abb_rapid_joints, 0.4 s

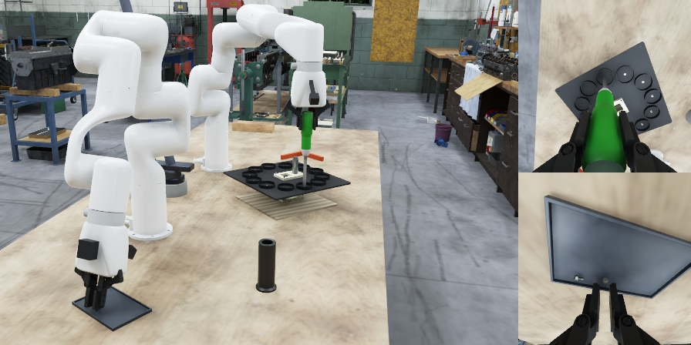R joints -54 7 -30 153 -30 3 -133, 119 -738 40, -6 -30 -95, 98 -19 0, 12. L joints 44 19 1 81 -1 80 -27, 464 -75 295, 1 0 -100, -96 -29 -1, 34. Camera 630 -1581 596, -19 94 -29, 98 21 2
T_ROB_R: MoveAbsJ [-54.0,7.5,-30.1,153.4,-29.6,3.4,-133.2], vmax, fine, tool0;
T_ROB_R: g_MoveTo 11.8;
T_ROB_L: MoveAbsJ [44.2,19.1,1.3,81.4,-0.8,79.6,-27.5], vmax, fine, tool0;
T_ROB_L: g_MoveTo 33.9;

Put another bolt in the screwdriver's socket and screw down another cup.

T_ROB_L: MoveAbsJ [44.2,19.2,1.2,81.3,-0.9,79.5,-27.5], vmax, fine, tool0;
T_ROB_L: g_MoveTo 0.0;
